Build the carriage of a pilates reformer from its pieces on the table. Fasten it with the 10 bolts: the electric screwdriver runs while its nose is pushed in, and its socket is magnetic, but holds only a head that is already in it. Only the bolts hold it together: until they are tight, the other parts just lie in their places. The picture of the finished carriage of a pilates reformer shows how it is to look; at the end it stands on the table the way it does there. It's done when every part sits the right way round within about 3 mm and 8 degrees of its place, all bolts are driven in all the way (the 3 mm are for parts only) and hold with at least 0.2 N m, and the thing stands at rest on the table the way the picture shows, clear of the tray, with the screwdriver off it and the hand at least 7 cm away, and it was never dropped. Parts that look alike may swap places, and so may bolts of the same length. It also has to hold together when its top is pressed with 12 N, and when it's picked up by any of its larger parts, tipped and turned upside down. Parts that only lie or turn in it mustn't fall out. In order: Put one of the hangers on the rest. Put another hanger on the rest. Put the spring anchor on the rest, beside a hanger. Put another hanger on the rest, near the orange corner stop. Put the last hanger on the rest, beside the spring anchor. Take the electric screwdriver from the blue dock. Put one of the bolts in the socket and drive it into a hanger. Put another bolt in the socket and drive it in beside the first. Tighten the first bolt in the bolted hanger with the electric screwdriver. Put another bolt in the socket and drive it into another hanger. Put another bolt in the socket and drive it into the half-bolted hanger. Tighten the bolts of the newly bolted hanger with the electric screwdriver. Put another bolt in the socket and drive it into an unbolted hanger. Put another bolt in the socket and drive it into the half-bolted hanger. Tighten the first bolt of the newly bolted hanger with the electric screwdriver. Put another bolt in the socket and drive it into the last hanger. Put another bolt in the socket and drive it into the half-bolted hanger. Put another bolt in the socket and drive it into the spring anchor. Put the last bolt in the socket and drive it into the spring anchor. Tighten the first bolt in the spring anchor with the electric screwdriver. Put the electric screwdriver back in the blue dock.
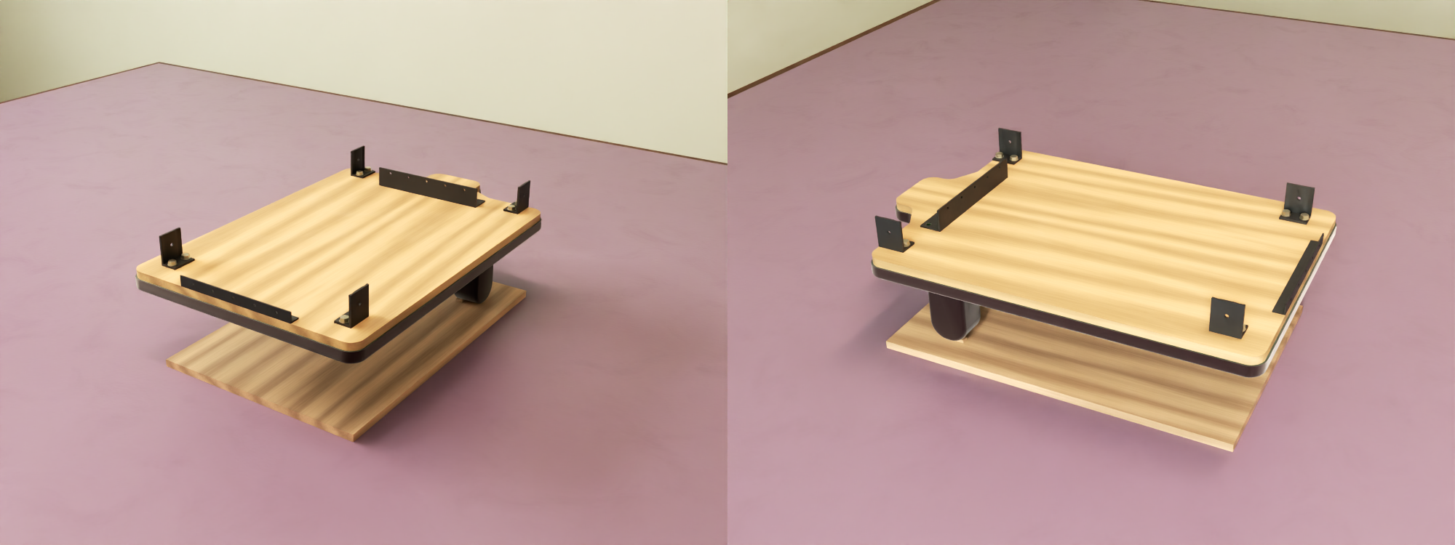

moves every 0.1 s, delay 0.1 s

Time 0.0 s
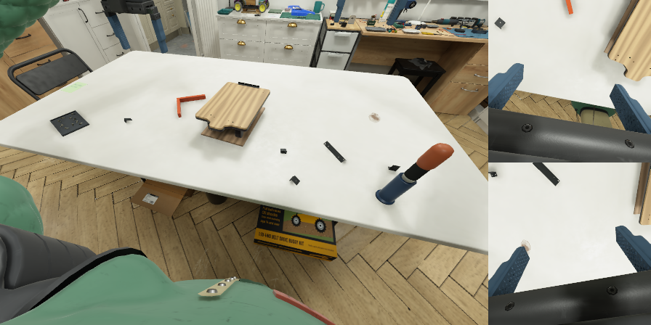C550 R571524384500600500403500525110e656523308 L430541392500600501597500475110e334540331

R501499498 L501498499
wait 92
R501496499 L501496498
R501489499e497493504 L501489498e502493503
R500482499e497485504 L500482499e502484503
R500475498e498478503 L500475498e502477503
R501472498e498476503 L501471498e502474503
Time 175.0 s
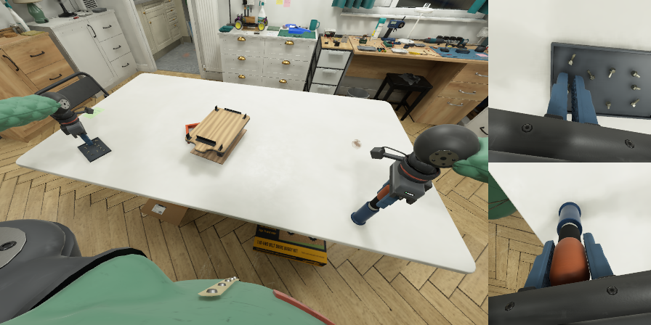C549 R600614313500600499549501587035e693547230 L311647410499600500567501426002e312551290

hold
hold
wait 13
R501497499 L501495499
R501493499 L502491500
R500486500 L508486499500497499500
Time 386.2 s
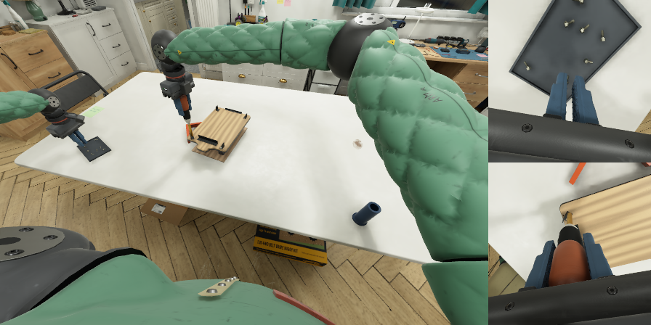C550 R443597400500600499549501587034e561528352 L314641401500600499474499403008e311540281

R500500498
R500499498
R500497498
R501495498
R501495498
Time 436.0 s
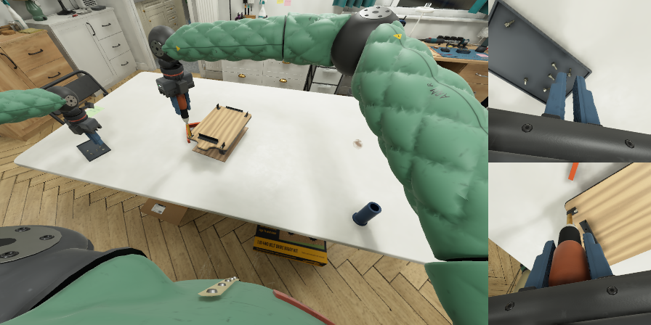C550 R442594397499600498567502574034e561525351 L335637398500600500597500475010e311540280

R500495499500500500500
R500495498
hold
hold
hold
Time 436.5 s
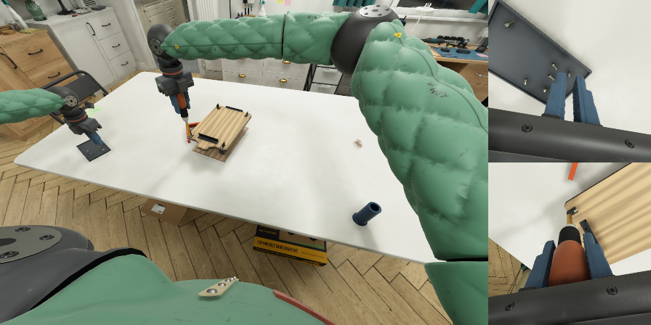C550 R442593397499600498567502574034e561525351 L335637398500600500597500475010e311540280

hold
hold
hold
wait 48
R502497501
R503496504
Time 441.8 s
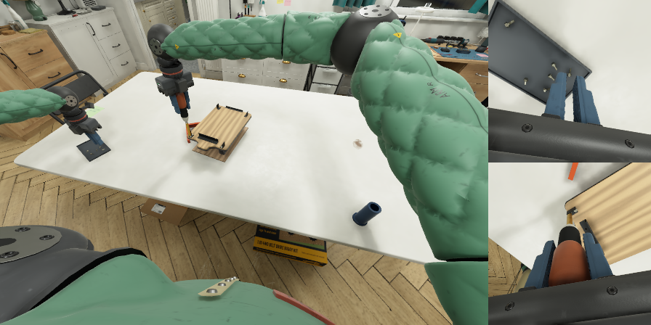C550 R442593397499600498567502574034e561525351 L335637398500600500597500475010e311540280

R505497506
R505497506
R504498505501501500500
R502500501
R501501499500501500500
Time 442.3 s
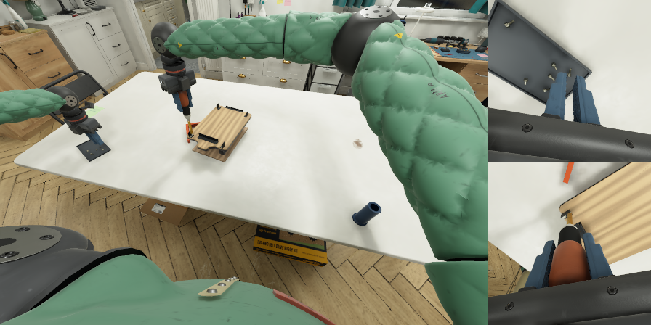C550 R444593400499600498568502574034e562525351 L335637398500600500597500475010e311540280

R501501498
R501500499500501500500
R502499498
R501498499500501500500
R500498500
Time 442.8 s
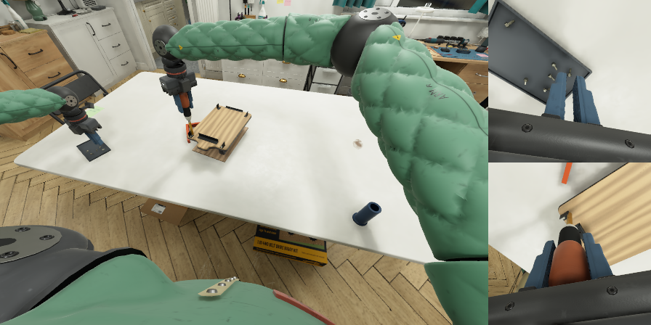C550 R444594400499600498569502573034e562526351 L335637398500600500597500475010e311540280

R500498499500501500500
R500498498
hold
R501498498500501501500
R502502498
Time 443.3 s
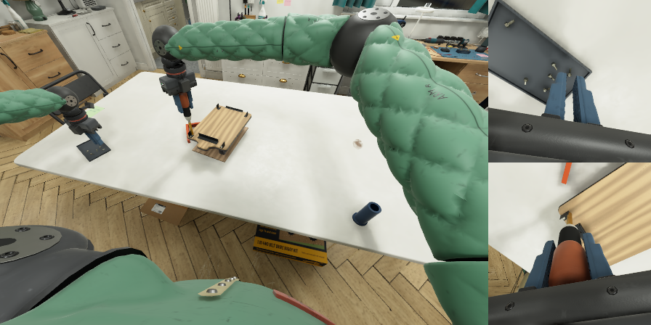C550 R444594400499600498570502572034e561526351 L335637398500600500597500475010e311540280

R501509499500501500500
R501508499
R501500499500501499500
R501496498500501500500
R501495498501501500500
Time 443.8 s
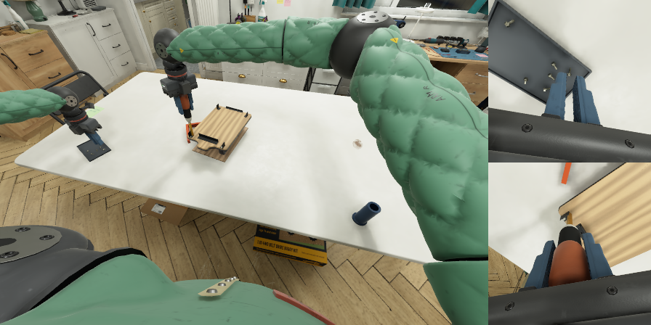C550 R444596401499600498571502570034e561527352 L335638399500600500597500475010e311540281

R501496498501501500500
R502496499500501500500
hold
R501496498500501500500
R501496498
